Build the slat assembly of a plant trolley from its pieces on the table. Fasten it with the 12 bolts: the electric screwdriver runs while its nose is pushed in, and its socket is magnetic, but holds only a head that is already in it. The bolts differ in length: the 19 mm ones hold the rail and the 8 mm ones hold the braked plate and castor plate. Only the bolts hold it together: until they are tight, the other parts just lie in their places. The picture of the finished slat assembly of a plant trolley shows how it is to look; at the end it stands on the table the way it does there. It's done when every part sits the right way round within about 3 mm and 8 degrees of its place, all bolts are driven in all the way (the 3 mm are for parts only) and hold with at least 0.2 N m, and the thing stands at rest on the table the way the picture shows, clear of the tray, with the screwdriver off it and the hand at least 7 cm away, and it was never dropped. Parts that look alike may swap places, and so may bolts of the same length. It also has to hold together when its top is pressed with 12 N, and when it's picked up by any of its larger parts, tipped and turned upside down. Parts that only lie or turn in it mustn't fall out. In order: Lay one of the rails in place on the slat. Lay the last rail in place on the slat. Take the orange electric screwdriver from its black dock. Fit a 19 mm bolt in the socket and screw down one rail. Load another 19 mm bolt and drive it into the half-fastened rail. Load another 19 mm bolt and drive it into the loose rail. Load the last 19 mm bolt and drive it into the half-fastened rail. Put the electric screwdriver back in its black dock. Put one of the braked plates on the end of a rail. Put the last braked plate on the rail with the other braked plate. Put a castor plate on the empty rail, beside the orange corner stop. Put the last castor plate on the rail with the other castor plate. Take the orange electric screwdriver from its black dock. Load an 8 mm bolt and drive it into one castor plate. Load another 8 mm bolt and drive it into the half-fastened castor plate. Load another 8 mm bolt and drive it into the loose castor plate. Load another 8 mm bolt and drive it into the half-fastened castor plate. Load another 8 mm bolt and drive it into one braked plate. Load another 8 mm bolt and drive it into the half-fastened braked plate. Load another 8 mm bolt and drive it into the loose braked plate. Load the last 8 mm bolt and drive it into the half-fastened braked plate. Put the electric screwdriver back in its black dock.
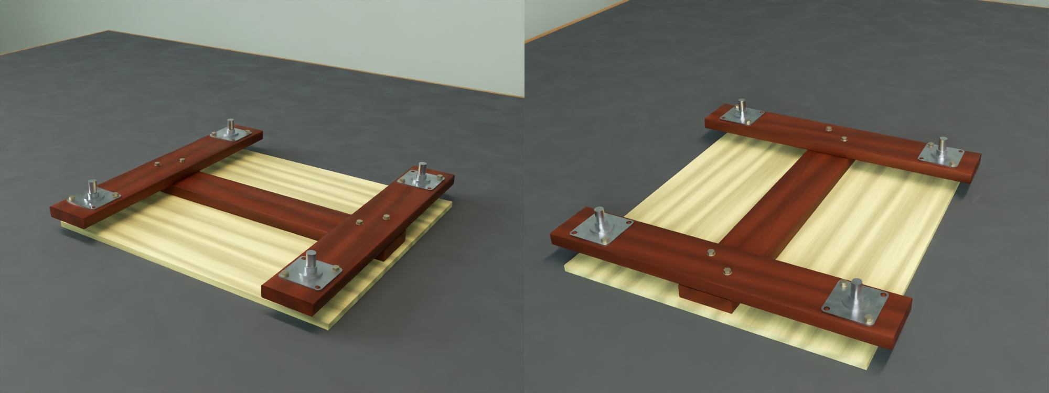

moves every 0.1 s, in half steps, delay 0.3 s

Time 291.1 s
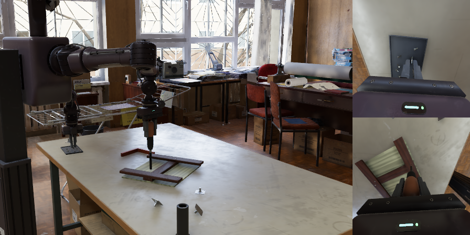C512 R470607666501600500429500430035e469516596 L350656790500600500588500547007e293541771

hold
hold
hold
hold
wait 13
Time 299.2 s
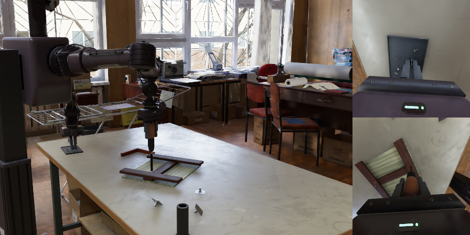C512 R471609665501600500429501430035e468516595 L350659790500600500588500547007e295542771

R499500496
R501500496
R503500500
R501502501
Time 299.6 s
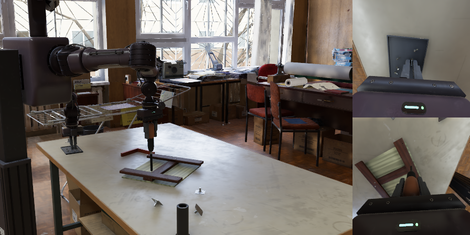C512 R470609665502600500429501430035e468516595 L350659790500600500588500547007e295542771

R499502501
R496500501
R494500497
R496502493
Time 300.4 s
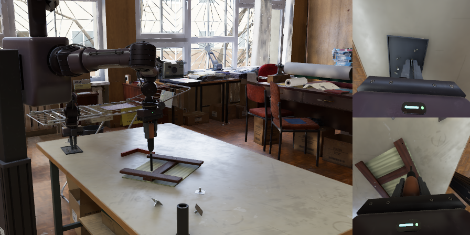C512 R470609665502600500429501430035e468517595 L350659790500600500588500547008e295542771

hold
hold
hold
hold
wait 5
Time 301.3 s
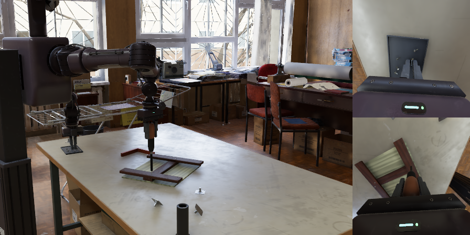C512 R471609665501600500429501430035e469517595 L350659790500600500588500547007e295542771

hold
hold
hold
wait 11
R500500497 L499498499500500500493
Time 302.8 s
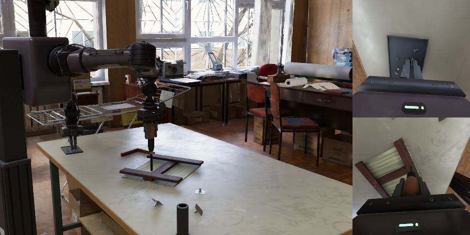C512 R471609665501600500429501430035e469517595 L350659790500600500588500547007e295542771

R500496497
R499494499
R499496499
R497496497
R497498494
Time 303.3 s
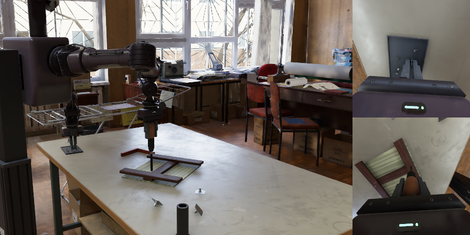C512 R471609665501600500429501430035e468517595 L350659790500600500588500547007e295542771

hold
R500498500
hold
R500498503
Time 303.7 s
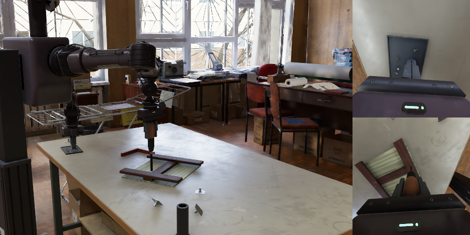C512 R471609664501600500429501430035e468517594 L350659790500600500588500547001e295542771

R497498503
R494498500
hold
R497498494
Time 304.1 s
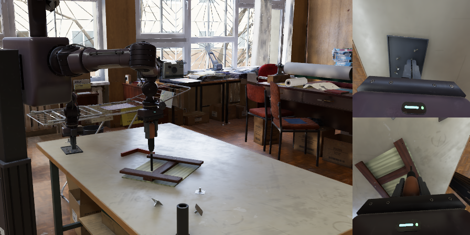C512 R471609665501600500429501430035e468517595 L350659790500600500588500547002e295542771

R499500493
R501500496
hold
R500500500
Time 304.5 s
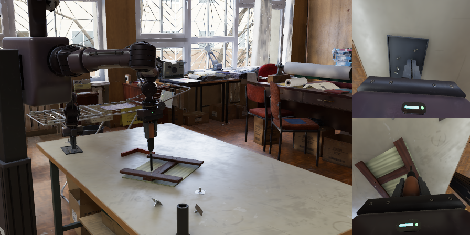C512 R470609665501600500429501430035e468517595 L350659790500600500588500547002e295542771

R499500501
R496500499
hold
R497500494
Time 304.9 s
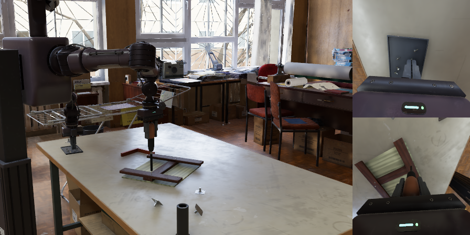C512 R471609665501600500429501430035e468517595 L350659790500600500588500547002e295542771

R500500494
R504500496
R504500499
R501500501
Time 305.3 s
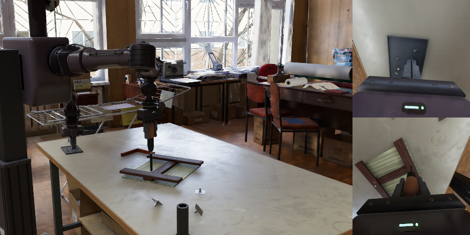C512 R470609665501600501429501430035e468517595 L350659790500600500588500547002e295542771

R497500503
R494500500
hold
R500502497
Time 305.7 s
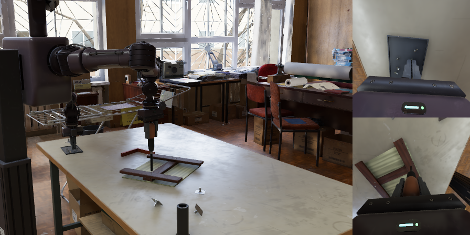C512 R471609665501600500429501430035e468517595 L350659790500600500588500547002e295542771

R501502496
hold
hold
hold
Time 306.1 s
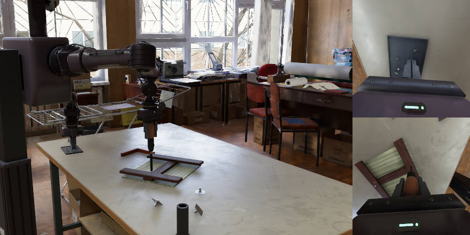C512 R470609665501600500429501430035e469517595 L350659790500600500588500547002e295542771

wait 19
R500496497 L500492497
R499494499 L503484497500502500500
R499496499 L507476493500506500500
L517470486497518497500
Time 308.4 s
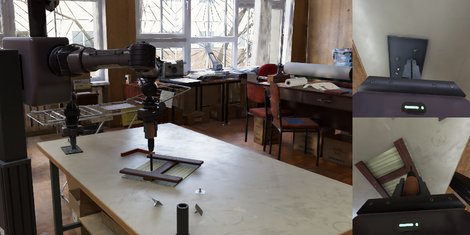C512 R471609665501600500429501430035e468517595 L350659790500600500588500547002e295542771

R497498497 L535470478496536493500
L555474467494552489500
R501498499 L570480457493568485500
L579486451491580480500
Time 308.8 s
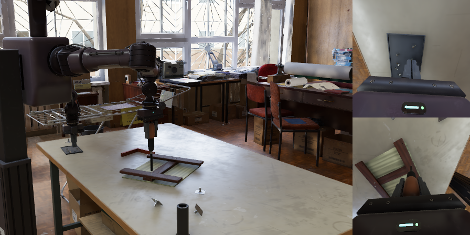C512 R471609665501600500429501430035e468517595 L352654788501600499591499540002e294540772

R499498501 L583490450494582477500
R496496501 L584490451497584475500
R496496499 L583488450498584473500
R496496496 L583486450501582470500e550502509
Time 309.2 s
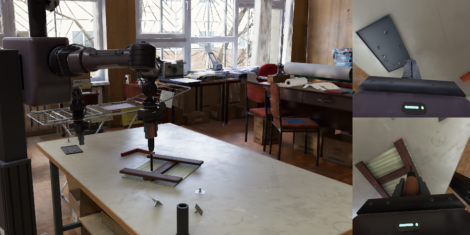C512 R471609665501600500429501430035e468517595 L367650780510599491599489491002e299541773

R499498493 L583486450504582467500
R501498496 L582484448507580465500
R501498499 L582486448508580463500
R500498503 L582486451510578462500
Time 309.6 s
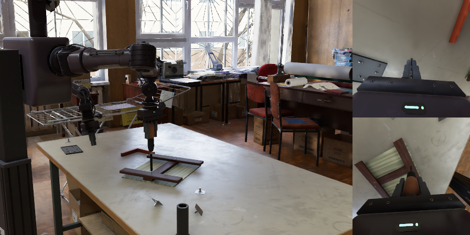C512 R470609665501600500429501430035e468517595 L384648770519596481576473440002e308542775

R497498503 L580486450512576459500
R496498501 L580484450515574456500
R494496500 L583482450517574455500
R496496496 L577484453518568456500
